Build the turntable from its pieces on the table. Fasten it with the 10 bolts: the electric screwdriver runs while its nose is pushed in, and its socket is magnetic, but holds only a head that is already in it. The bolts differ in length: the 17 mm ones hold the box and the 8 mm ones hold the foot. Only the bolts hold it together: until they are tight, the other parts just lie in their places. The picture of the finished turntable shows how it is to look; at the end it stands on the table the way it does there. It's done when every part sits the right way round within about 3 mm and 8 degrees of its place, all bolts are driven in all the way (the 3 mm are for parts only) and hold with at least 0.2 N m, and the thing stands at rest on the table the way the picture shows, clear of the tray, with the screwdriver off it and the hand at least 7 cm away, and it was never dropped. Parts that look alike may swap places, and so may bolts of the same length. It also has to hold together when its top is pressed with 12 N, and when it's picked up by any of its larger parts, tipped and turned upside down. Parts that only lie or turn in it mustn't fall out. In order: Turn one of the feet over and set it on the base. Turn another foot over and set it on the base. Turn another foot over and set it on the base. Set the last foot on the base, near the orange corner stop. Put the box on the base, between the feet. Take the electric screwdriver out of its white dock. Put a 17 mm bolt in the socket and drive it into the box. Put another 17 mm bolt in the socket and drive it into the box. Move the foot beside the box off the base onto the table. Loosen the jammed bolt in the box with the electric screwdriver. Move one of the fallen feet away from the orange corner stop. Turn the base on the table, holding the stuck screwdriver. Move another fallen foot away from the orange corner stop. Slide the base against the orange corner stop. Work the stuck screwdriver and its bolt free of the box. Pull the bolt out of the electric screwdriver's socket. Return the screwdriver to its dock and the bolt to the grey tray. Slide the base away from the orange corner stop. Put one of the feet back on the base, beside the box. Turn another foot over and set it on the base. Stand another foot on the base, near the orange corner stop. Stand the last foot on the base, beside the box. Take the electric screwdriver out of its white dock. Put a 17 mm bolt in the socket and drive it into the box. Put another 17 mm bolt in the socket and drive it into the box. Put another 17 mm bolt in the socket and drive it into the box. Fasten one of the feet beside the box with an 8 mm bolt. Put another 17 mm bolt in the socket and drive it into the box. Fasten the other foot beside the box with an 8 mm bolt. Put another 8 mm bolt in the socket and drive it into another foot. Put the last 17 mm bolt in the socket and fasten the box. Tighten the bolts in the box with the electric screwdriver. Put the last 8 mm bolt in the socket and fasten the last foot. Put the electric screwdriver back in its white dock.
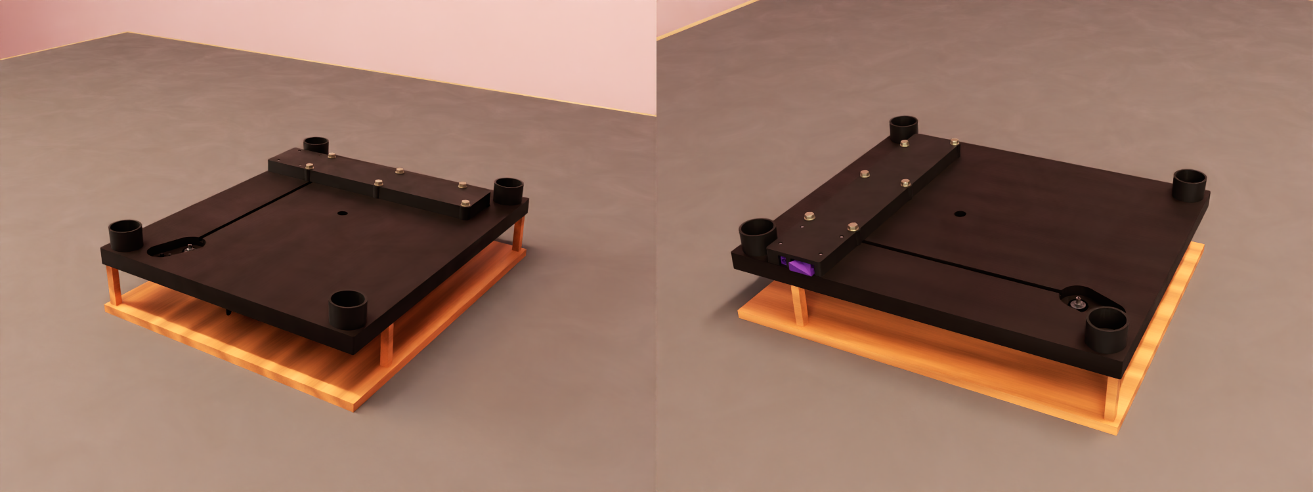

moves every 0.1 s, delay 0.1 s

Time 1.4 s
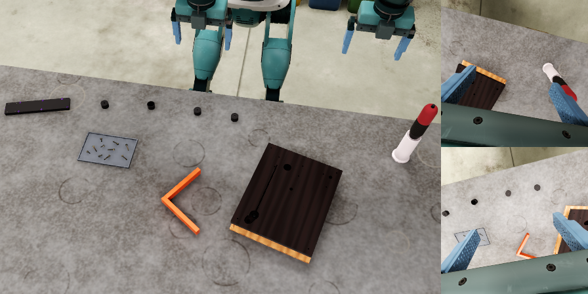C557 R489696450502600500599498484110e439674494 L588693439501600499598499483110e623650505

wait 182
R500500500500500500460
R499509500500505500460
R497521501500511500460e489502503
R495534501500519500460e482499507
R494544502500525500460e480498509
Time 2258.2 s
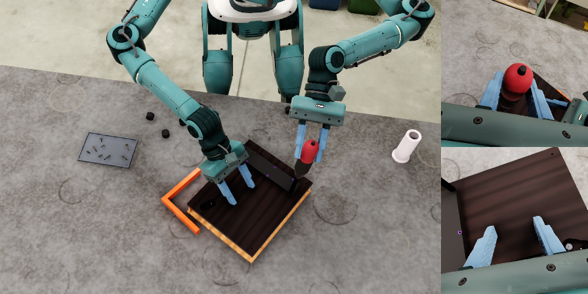C557 R516753378542578454428498430056e442704457 L549708374480556420402493519037e618689463

hold
hold
hold
hold
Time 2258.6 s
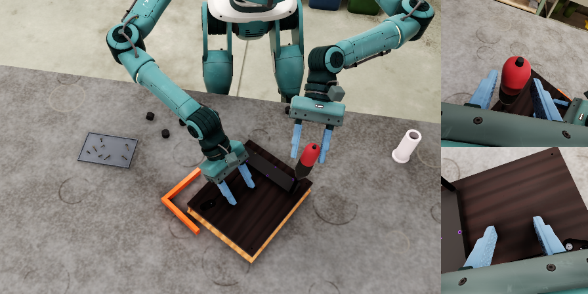C557 R516753378542578454428498430056e442704457 L549709374481556420402493519050e618688463

L499501495
L498502490
L498502487
L498503486
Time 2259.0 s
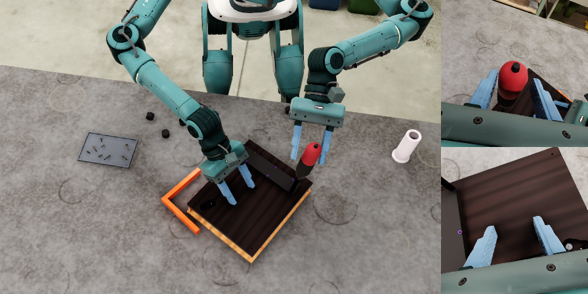C557 R516753378542578454428498430056e442704457 L549708371481556420402493518050e616688463

L498502489
hold
hold
L501502498500500500460
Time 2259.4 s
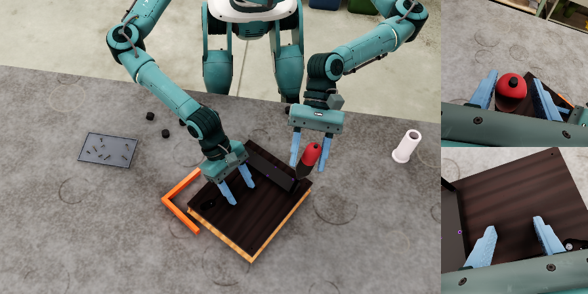C557 R516753378542578454428498430056e442704457 L548708369481556420402493519050e614688462

hold
hold
hold
hold
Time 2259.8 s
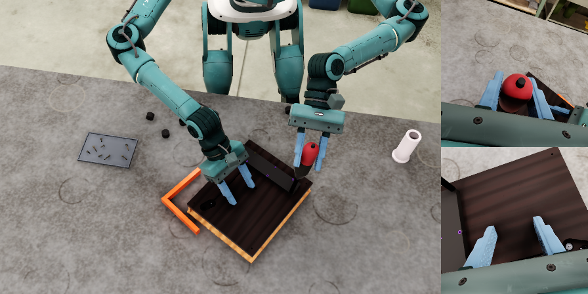C557 R516753378542578454428498430056e442704457 L548708369480556420402493519034e614688462

hold
L500502498
hold
hold
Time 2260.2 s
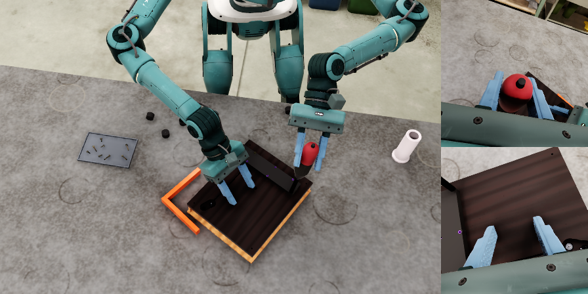C557 R516753378542578454428498430056e442704457 L549708369480556420402493519034e614688462

hold
hold
hold
hold
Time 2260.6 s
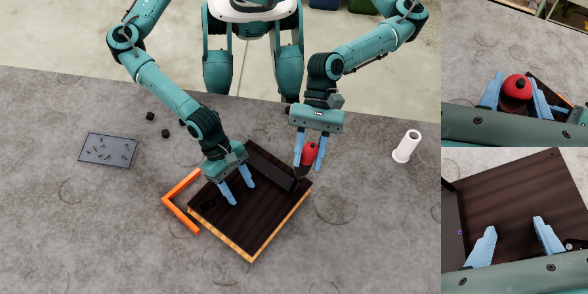C557 R516753378542578454428498430056e442704457 L549708369480556420402492519034e614688462

hold
hold
hold
hold
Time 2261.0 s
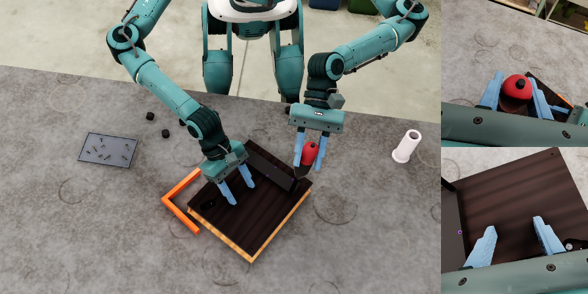C557 R516753378542578454428498430056e442704457 L549708369480556420402492519033e614688462

hold
hold
hold
hold
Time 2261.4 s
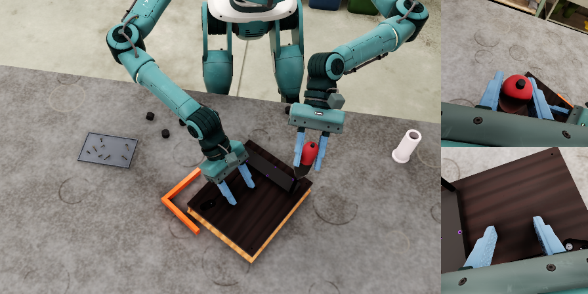C557 R516753378542578454428498430056e442704457 L548708369480556420402493519033e614688462

hold
hold
hold
hold
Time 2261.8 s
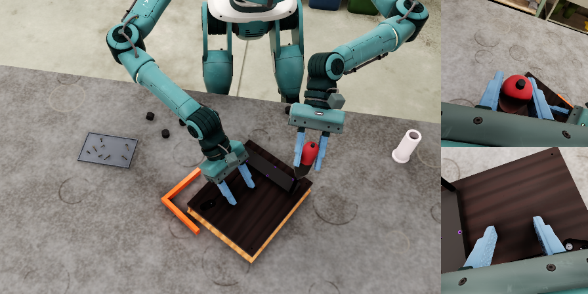C557 R516753378542578454428498430056e442704457 L548708369480556420402493519034e614688462

hold
hold
hold
hold
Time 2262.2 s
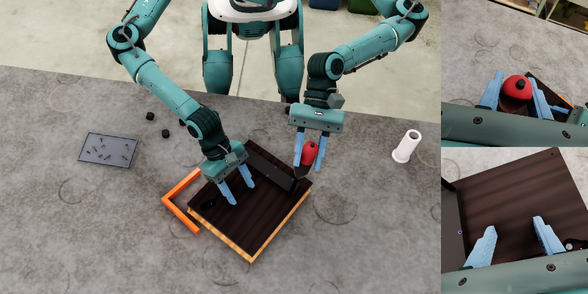C557 R516753378542578454428498430056e442704457 L548708369481556419402493518034e614688462

hold
L501502500
L502502502
L503503504500500499500
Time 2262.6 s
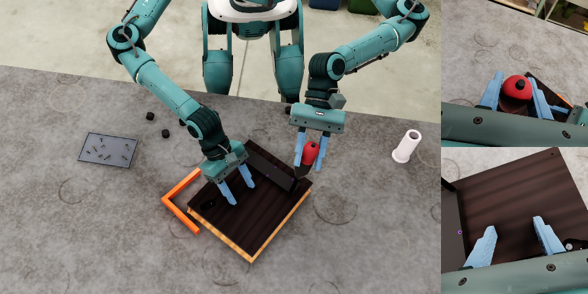C557 R516753378542578454428498430056e442704457 L549708369480556419402492519034e615689462

L504503505
L504503505501500499500
L503503505501500498500
L502503505
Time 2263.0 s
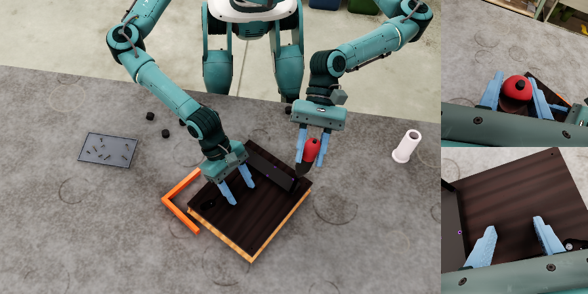C557 R516753378542578454428498430056e442703457 L550708371479554418402491519034e618690463

L502502503501500498500
L501502502501500498500
L501502502
L499502502500500497500
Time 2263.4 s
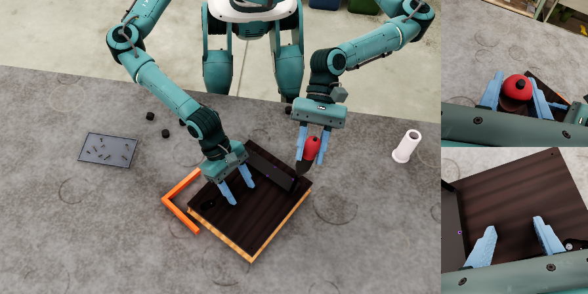C557 R516753378542578454428498430056e442703457 L550708372479553418402491519034e619690464

L500502502
L500501501
L498501501500499498500
L498501502
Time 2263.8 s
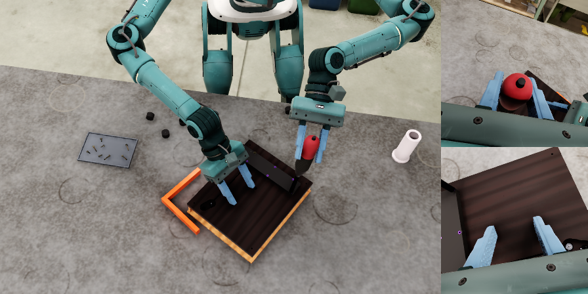C557 R516753378542578454428498430056e442703457 L549708373480553418402492519034e619690464

L499500502499500498500
L498500502
L498500501499500498500
L498500501
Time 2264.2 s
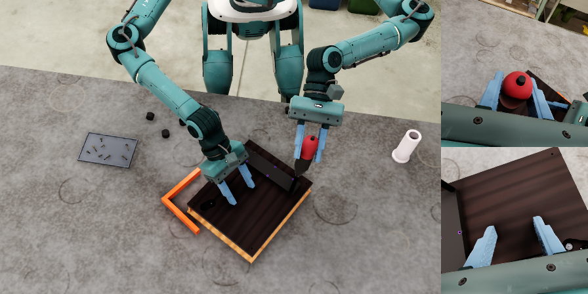C557 R516753378542578454428498430056e442703457 L549708374481553417402494518034e618689463

hold
hold
hold
hold
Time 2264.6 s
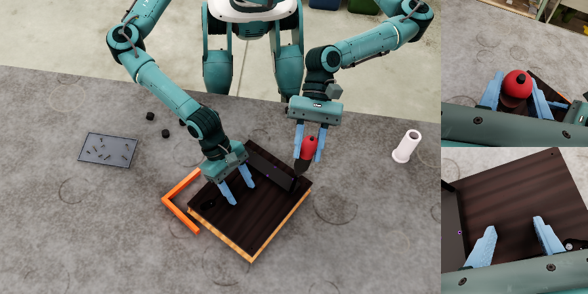C557 R516753378542578454428498430056e442703457 L549708374482553417402494518034e618690463

L499501500
L499500500
hold
hold
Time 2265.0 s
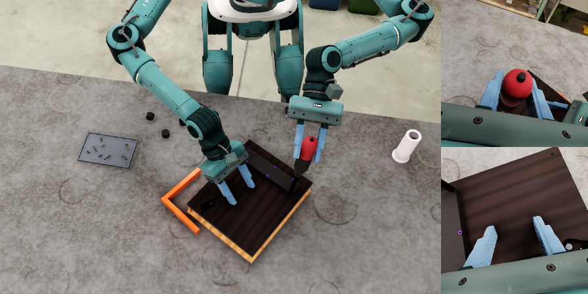C557 R516753378542578454428498430056e442703457 L549708374482553417402494518034e618689463

hold
hold
L499501500
hold
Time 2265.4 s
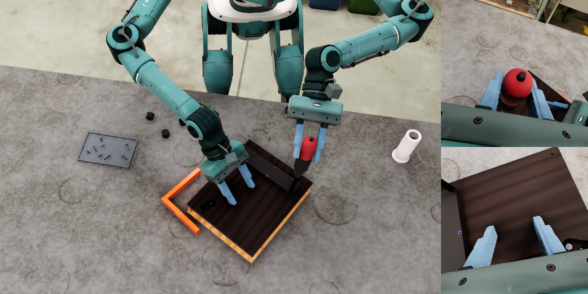C557 R516753378542578454428498430056e442703457 L549708374481552417402494518033e618690463

hold
hold
L499501500
hold
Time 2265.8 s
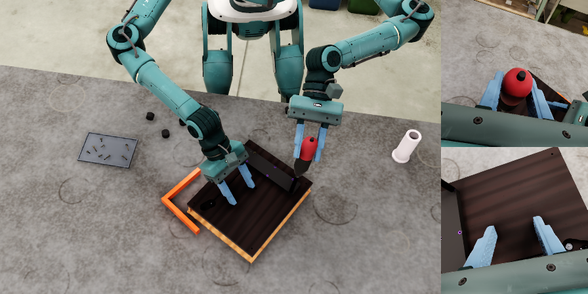C557 R516753378542578454428498430056e442703457 L549708374481552417402494518033e618690464

hold
hold
hold
hold
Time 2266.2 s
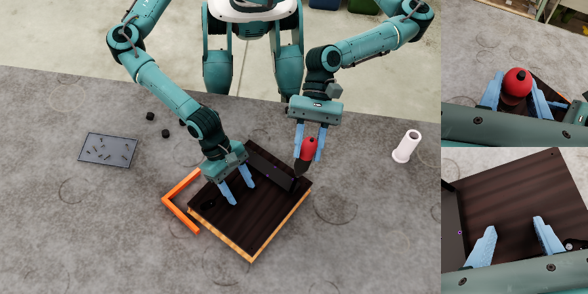C557 R516753378542578454428498430056e442703457 L549708374482552417402494518034e618690463

hold
hold
L500502498501501499500
L500502497502501499500
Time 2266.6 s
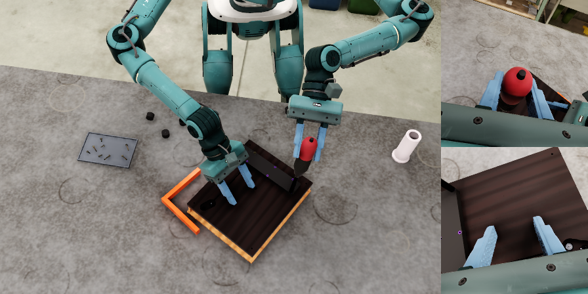C557 R516753378542578454428498430056e442703457 L549708374481552417402494518034e618689463

L500502498502500499500
L500502498502500499500
L500502498502500499500
L500502499501500499517
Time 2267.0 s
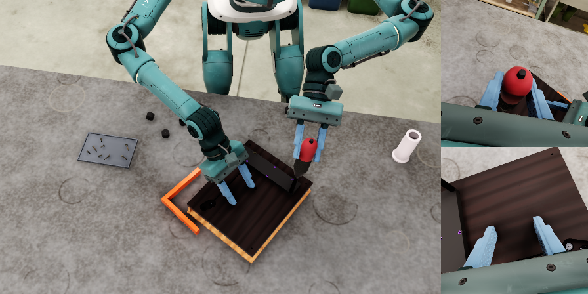C557 R516753378542578454428498430056e442703457 L549708373481554418402494519033e618689463

L500502499
hold
hold
hold
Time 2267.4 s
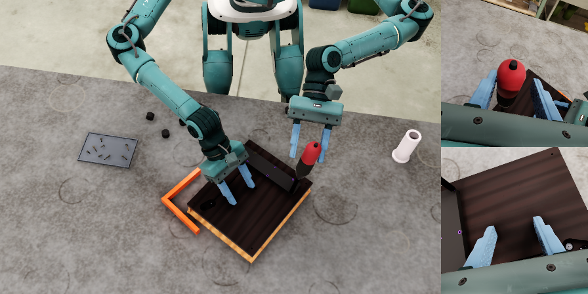C557 R516753378542578454428498430056e442704457 L549708374482554418402495519051e618689463

hold
L499502496
L499502493
L498503490
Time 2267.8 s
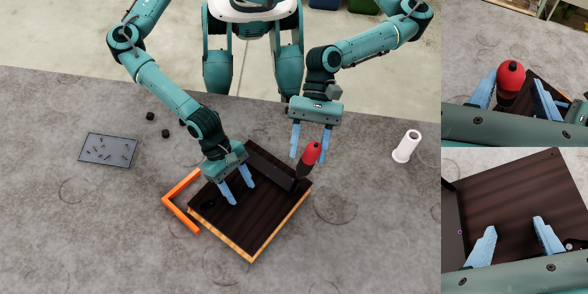C557 R516753378542578454428498430056e442704457 L549708373482554418402495519051e617689463

L498503489
L499502491
hold
L499502497
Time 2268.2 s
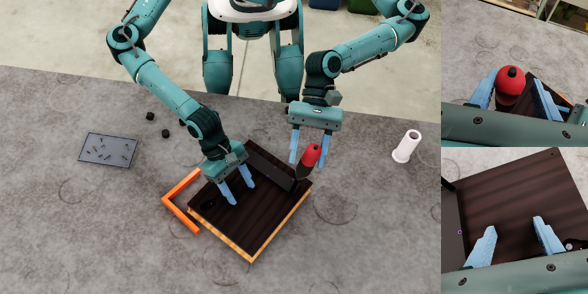C557 R516753378542578454428498430056e442704457 L548708370482554418402495519051e615689462

L499502498501500500460
hold
L500502498500500500500
hold
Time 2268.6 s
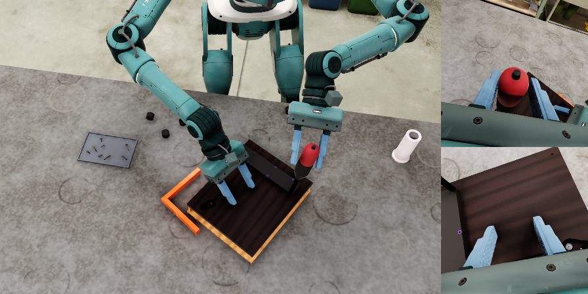C557 R516753378542578454428498430056e442704457 L548708370482555418402495519035e615689462

hold
hold
L500502497
hold
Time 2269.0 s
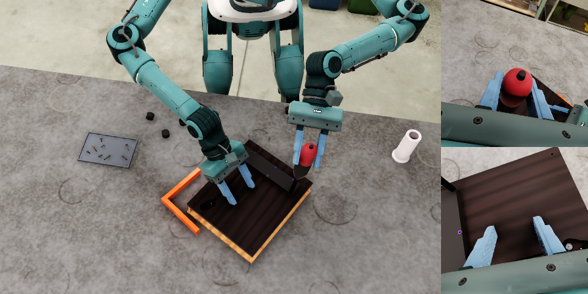C557 R516753378542578454428498430056e442704457 L548708370481555418402494519034e615689462

hold
hold
L500502498
hold
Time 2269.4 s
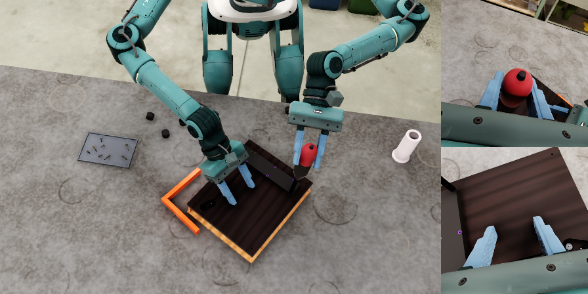C557 R516753378542578454428498430056e442704457 L548708370481555418402494519034e615689462

hold
hold
hold
hold
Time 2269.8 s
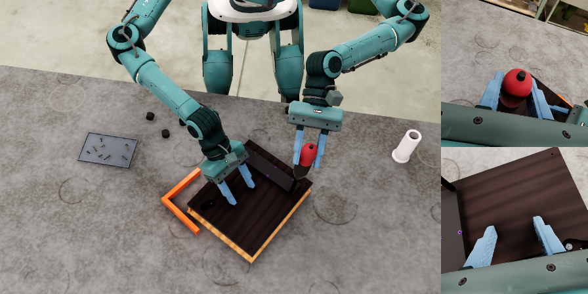C557 R516753378542578454428498430056e442704457 L548708370481554418402494519034e615689462

hold
hold
hold
hold
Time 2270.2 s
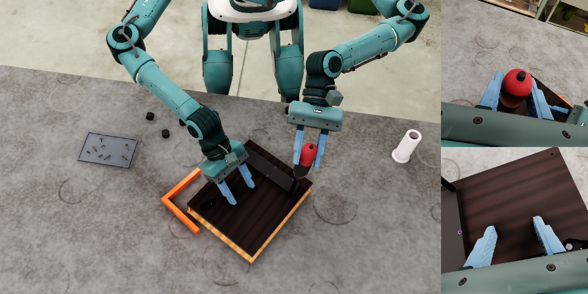C557 R516753378542578454428498430056e442704457 L548708370481554418402494519034e615689462

hold
hold
hold
hold
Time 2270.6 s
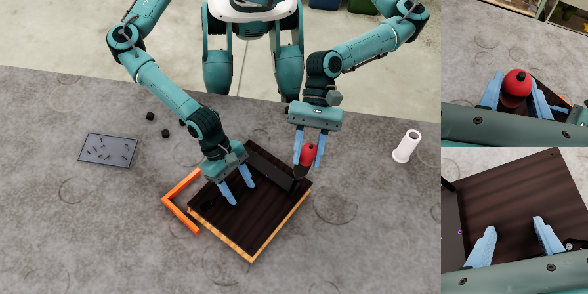C557 R516753378542578454428498430056e442704457 L548708370481554418402494518034e615689462

hold
hold
hold
hold
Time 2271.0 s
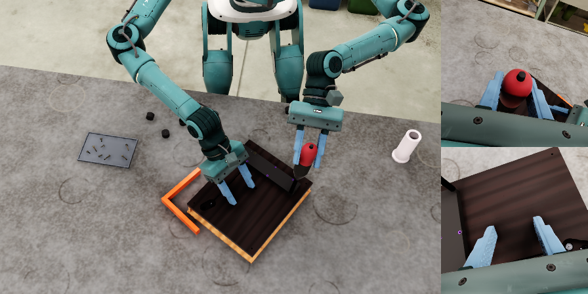C557 R516753378542578454428498430056e442704457 L548708370481554418402494519034e615689462

hold
hold
hold
hold
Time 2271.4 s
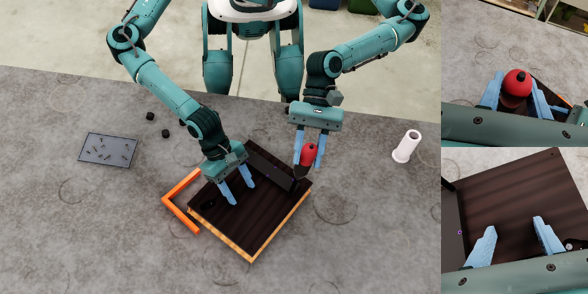C557 R516753378542578454428498430056e442704457 L548708370481554418402494519034e615689462

hold
L501503498
L503503500502500500500
L504503501503499500500
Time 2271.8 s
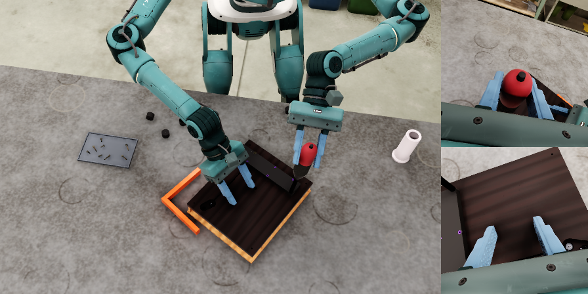C557 R516753378542578454428498430056e442704457 L548708370480554418402493519033e616689463

L506503502504499500500
L506503504e505494502
L506503504504500499500
L506503504504500499500
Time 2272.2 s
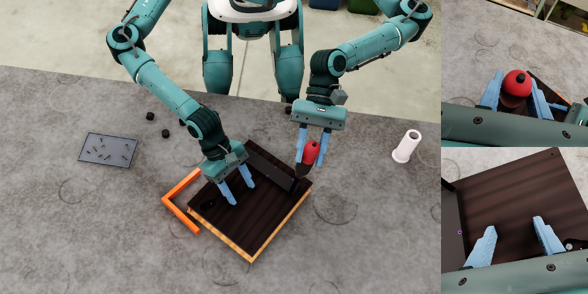C557 R516753378542578454428498430056e442704457 L550708371479555419402491519034e618689463

L504503503
hold
L502502501501499497500
L502502501
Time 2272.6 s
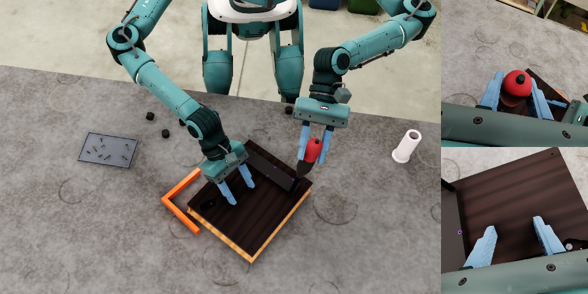C557 R516753378542578454428498430056e442704456 L551708373479556420402490519034e619688464

hold
L502502500500500498500
L501502500
L501502500
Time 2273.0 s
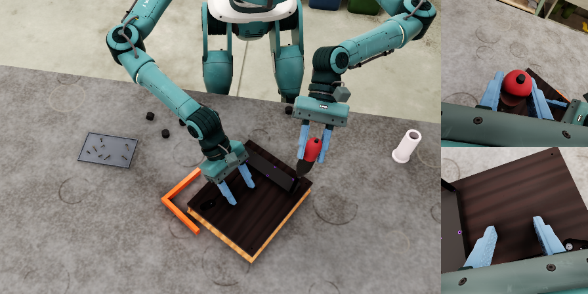C557 R516753378542578454428498430056e442704456 L551708374479556420402490519034e619689464

L501502500
L501502501500499498500
L501502501500500498500
L501502500500500498500
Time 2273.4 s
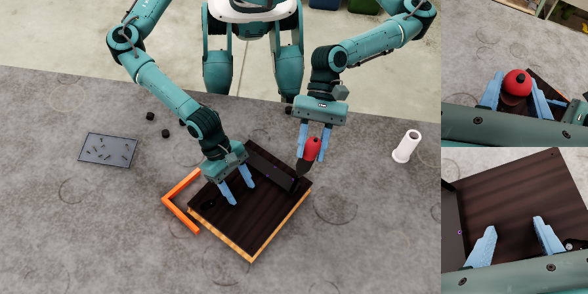C557 R516753378542578454428498430056e442704456 L550708374480555419402491518034e620689464

hold
hold
L502503499
L502502499
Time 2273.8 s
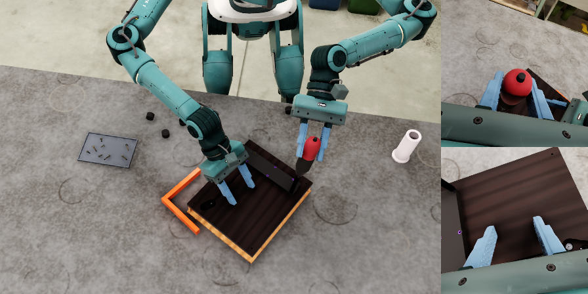C557 R516753378542578454428498430056e442704456 L550708374480555419402491519034e620689464

hold
hold
L501502499
hold
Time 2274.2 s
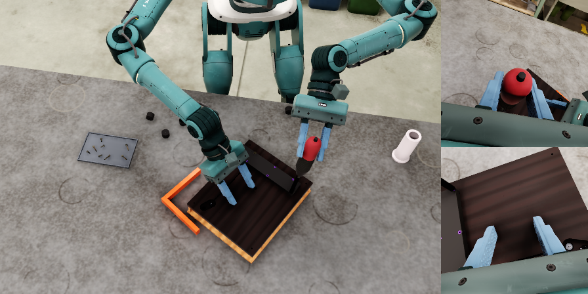C557 R516753378542578454428498430056e442704456 L550708374480554419402491518034e620689464

hold
hold
hold
hold
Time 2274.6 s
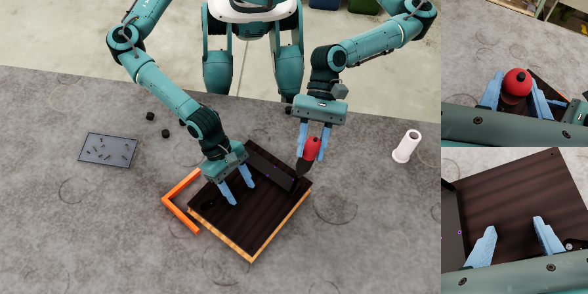C557 R516753378542578454428498430056e442704456 L550708374479554418402491519034e620689464

L501503499
L501502499
hold
L501503498
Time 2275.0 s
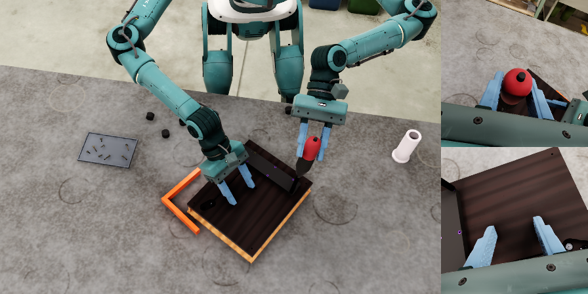C557 R516753378542578454428498430056e442704456 L550708374480554419402491518034e620689464

L501502499
hold
hold
hold
